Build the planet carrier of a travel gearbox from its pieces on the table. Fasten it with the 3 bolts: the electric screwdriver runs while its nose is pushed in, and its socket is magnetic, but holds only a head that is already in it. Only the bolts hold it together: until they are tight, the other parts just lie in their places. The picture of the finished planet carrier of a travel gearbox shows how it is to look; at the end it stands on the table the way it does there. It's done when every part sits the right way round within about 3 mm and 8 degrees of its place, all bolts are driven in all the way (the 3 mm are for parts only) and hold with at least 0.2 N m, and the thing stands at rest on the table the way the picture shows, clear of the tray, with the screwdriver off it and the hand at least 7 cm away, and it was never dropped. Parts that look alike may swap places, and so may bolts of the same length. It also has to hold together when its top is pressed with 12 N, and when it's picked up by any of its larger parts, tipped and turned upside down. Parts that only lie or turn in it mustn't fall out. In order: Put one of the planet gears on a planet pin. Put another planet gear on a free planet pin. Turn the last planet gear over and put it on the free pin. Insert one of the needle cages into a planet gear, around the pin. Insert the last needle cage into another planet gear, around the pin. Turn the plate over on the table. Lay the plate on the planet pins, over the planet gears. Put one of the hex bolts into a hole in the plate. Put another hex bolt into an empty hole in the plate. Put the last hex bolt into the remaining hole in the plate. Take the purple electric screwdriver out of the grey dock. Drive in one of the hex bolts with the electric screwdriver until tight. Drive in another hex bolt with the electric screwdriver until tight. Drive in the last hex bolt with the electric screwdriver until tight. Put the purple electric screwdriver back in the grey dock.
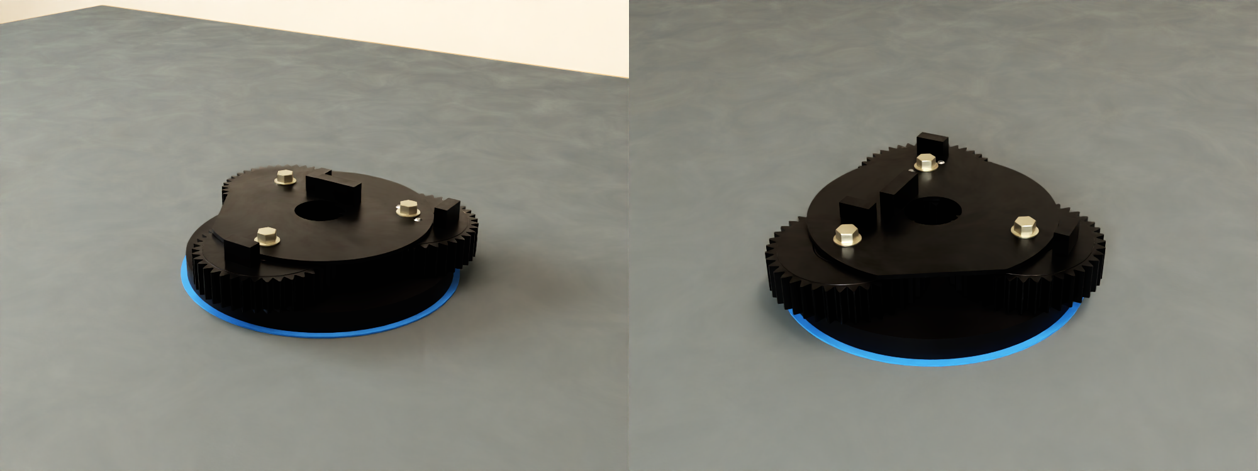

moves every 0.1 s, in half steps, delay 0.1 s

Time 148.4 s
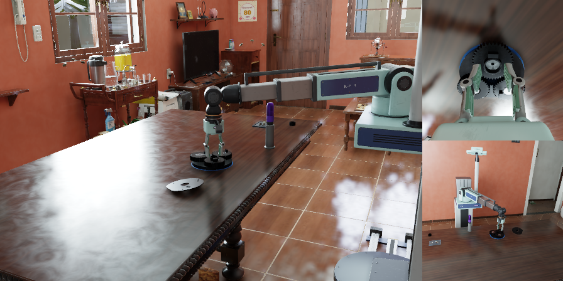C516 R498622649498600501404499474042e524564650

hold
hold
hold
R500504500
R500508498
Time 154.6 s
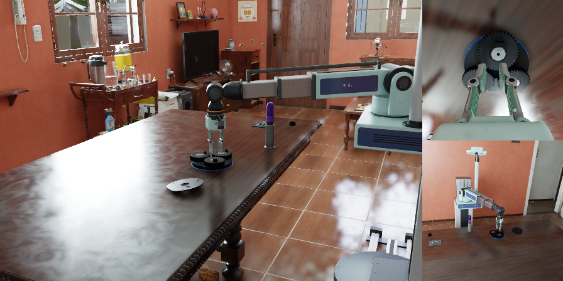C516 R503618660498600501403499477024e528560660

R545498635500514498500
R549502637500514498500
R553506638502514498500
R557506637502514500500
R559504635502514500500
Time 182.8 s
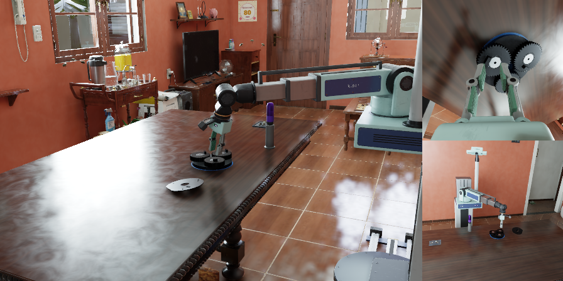C516 R499617638478595524432467566031e536561630

R466492346526482530500
R470490347526482532500
R471488351526482532503
R473494355524482531500
R472502361522482531500
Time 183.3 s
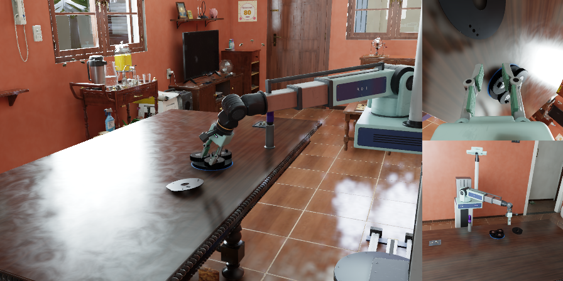C516 R493615609456583536434444550035e541565600

R471516367520484531500
R473528380518486529500
R480538409513488522500
R485540442508492515504
R493532473
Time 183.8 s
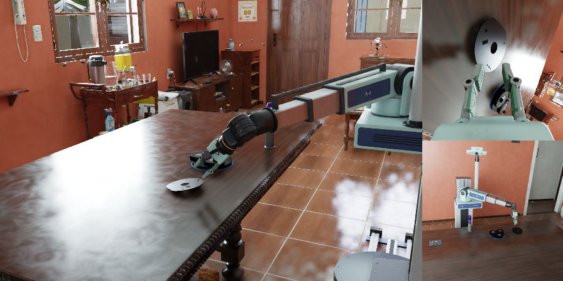C516 R488621588440569540442428537039e544576580

hold
hold
R500502500500500500497
hold
R500500500
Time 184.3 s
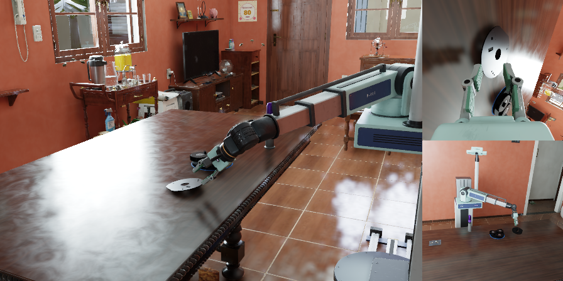C516 R488622587439568540442427536035e544578579

hold
hold
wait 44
R500502500500500500492
R500516502
R501532504500502500487
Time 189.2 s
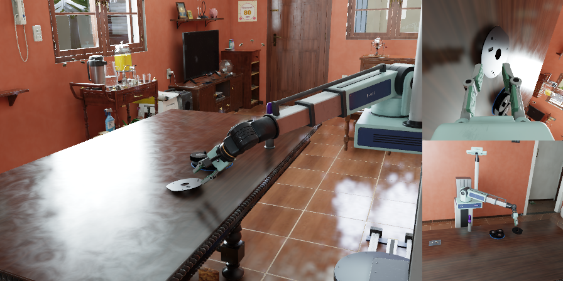C516 R488623587439568540442427536028e544579579

R499542508
R494544511
R489536511500502500500
R485526510
R483514508
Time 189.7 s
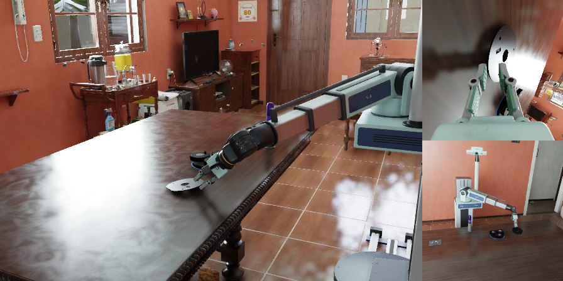C516 R486630589439568541443427537022e542585580

R485502508
R487484510
R489466511
R486448514
R484440514
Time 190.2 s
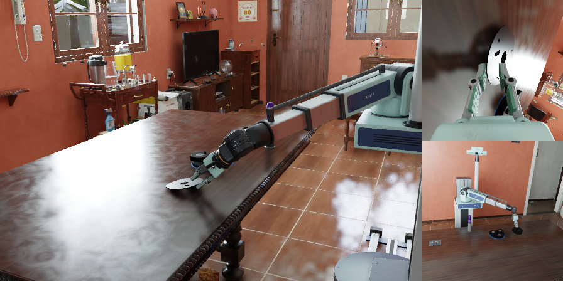C516 R484626591439568541443427537022e540582581

R478438517
R476440517
R476448515
R478460511
R485474506
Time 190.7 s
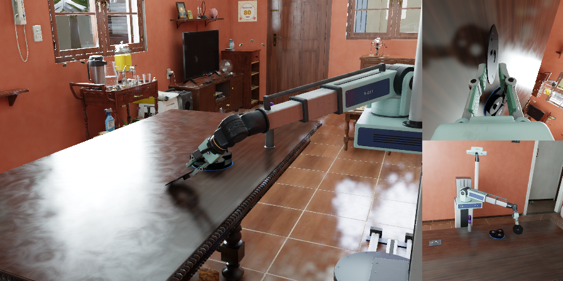C516 R479615594439569541443427537022e536573583

R492486503
hold
R498496502502500500478
hold
hold
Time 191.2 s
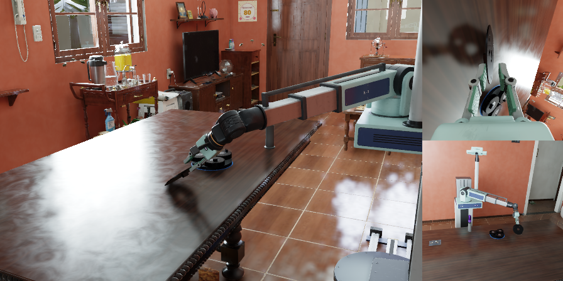C516 R479614594439568541443427537002e535572584

R500500500500500500500
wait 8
R498496502498500498500
R496486503493502489500
R493474507485504478500
R489458511474508464500
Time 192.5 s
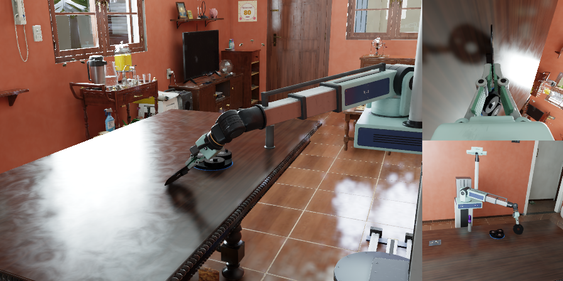C516 R478614594441570540441429538002e533569585

R488448513466510453500
R484444512459512444500
R482448512455512440500
R482456514453512439500
R482466514453512441500
